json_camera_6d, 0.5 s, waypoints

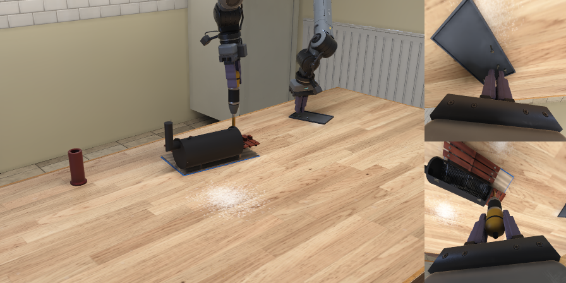R 69 -184 1539, 12 94 33, 35 -35 87, 35. L 340 -127 1930, -4 80 59, -97 10 -20, 8. Base. Camera 647, -1 -93 -38
{"right": {"position": [0.069, -0.184, 1.539], "rotation": [-0.930, -0.014, 0.368, 0.348, -0.354, 0.868], "gripper": 0.035}, "left": {"position": [0.340, -0.127, 1.930], "rotation": [0.223, 0.586, -0.779, -0.974, 0.100, -0.204], "gripper": 0.008}, "base": [0.000, 0.000, 0.000]}

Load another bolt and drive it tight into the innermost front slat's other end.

{"right": {"position": [0.067, -0.184, 1.537], "rotation": [-0.930, -0.012, 0.369, 0.348, -0.357, 0.867], "gripper": 0.000}, "left": {"position": [0.340, -0.127, 1.929], "rotation": [0.223, 0.585, -0.780, -0.974, 0.100, -0.203], "gripper": 0.009}, "base": [0.000, 0.000, 0.000]}
